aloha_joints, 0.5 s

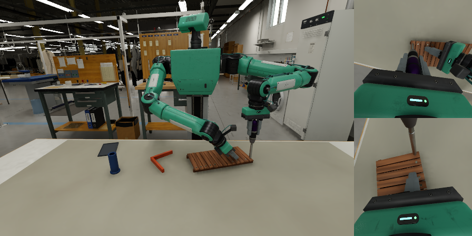R joints 63 -2 -91 63 -78 51 -60, 534 241 37, -24 63 -74, 93 36 0, 0. L joints 71 61 -79 113 79 -88 67, 523 314 168, 0 0 -100, 28 -96 0, 29. Torso joints 659. Base. Camera 1316 118 515, -92 -20 -33, -19 98 -4
[1.235, 1.058, -1.374, 1.970, 1.376, -1.541, 1.178, 0.27, 1.100, -0.033, -1.584, 1.097, -1.361, 0.888, -1.051, 0.00, 0.659, 0.000, 0.000, 0.000]

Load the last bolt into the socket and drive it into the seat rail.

[1.220, 1.052, -1.380, 1.959, 1.363, -1.526, 1.174, 0.00, 1.095, -0.039, -1.587, 1.085, -1.361, 0.889, -1.055, 0.01, 0.658, 0.000, 0.000, 0.000]
